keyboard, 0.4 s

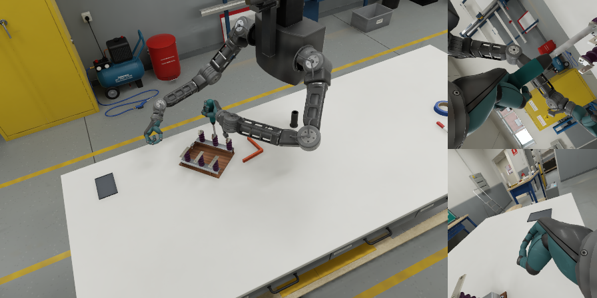R -451 1227 1256, 42 52 -74, -88 5 -47, 0, tips 18 39 106, 19 50 107, 7 44 70, -10 40 62. L -209 1054 1316, -96 5 27, -27 -4 -96, 0, tips 36 -63 103, 20 -36 69, 5 -35 69, -9 -33 62. Base. Camera 1340, -6 71 70, 100 8 0

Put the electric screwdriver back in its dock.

L> d2 r6 s2 q1
